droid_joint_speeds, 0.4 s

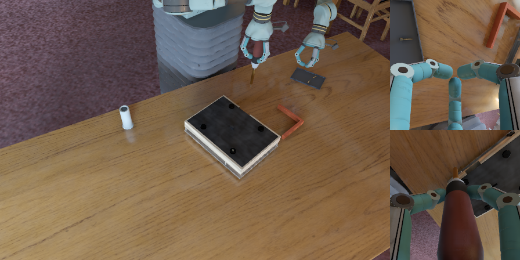R joints 116 27 -104 100 -100 103 -78, 482 -106 291, 1 0 -100, 42 -91 1, 25, tips 0 -21 145, 24 12 146, -12 7 142. L joints 70 58 -78 104 -107 65 -17, 526 218 107, 25 -50 -83, 69 -51 51, 9, tips 0 12 133, 11 -6 133, -11 -6 133. Torso joints 333. Base. Camera 1080 -875 1002, -49 40 -77, 62 78 1

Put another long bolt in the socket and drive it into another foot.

[-0.02, 0.22, -0.08, 0.15, -0.06, -0.06, -0.22, 0.93, 0.000, 0.000, 0.000, 0.000, 0.000, 0.000, 0.000, 0.000, 0.000, 0.14, -0.11, -0.12, -0.17, -0.18, 0.40, 0.47, 0.94, 0.000, 0.000, 0.000, 0.000, 0.000, 0.000, 0.000, 0.000, 0.000, 0.000, 0.000, 0.000, 0.000]
